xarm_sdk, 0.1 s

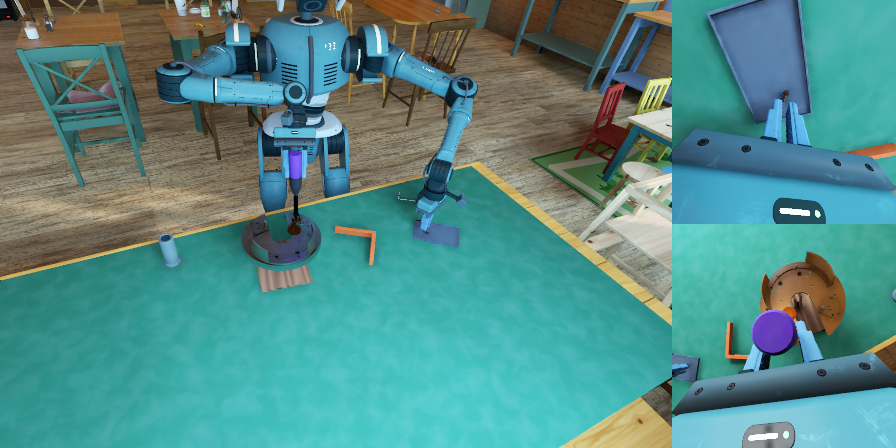R 465 -81 257, 58 -5 -82, -9 -100 0, 35. L 473 339 36, 0 0 -100, 66 -76 0, 8. Base. Camera 1368 -167 876, -73 17 -66, 18 98 6
right.set_servo_cartesian([464.5, -81.2, 257.3, -179.8, -35.4, -5.3])
right.set_gripper_position(267)
left.set_servo_cartesian([472.8, 339.1, 36.1, 179.9, -0.1, 41.0])
left.set_gripper_position(64)
base.move(0.0, 0.0, 0.0)

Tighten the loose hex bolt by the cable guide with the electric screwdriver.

right.set_servo_cartesian([464.9, -82.1, 253.4, -179.9, -35.1, -5.2])
right.set_gripper_position(5)
left.set_servo_cartesian([472.5, 340.0, 22.1, 179.9, -0.1, 38.5])
left.set_gripper_position(71)
